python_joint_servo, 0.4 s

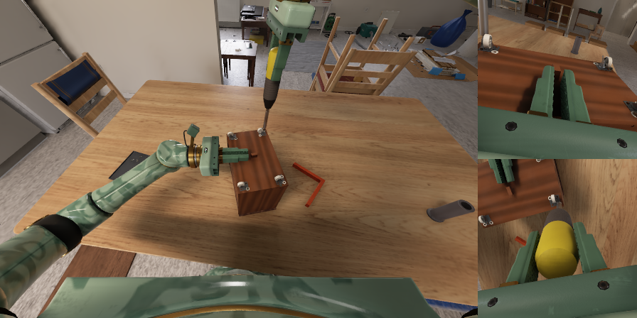R joints 124 18 -99 70 -101 115 -83, 549 -82 380, -2 9 -100, 99 14 -1, 37. L joints 38 34 -49 104 -70 45 -88, 438 -15 194, 5 -100 -3, -100 -5 0, 10. Torso joints 295. Base. Head 0 54. Camera 157 0 561, 59 0 -81, 0 -100 0
right.servo_j([2.172, 0.307, -1.735, 1.225, -1.765, 2.005, -1.456])
right.gripper.move(0.037)
left.servo_j([0.660, 0.592, -0.863, 1.823, -1.214, 0.790, -1.541])
left.gripper.move(0.010)
torso.move(0.295)
base.move(0.000, 0.000, 0.000)
head.move(0.000, 0.941)

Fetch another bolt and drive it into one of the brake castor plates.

right.servo_j([2.168, 0.308, -1.734, 1.230, -1.766, 2.000, -1.451])
right.gripper.move(0.000)
left.servo_j([0.659, 0.592, -0.863, 1.824, -1.214, 0.789, -1.540])
head.move(0.000, 0.939)
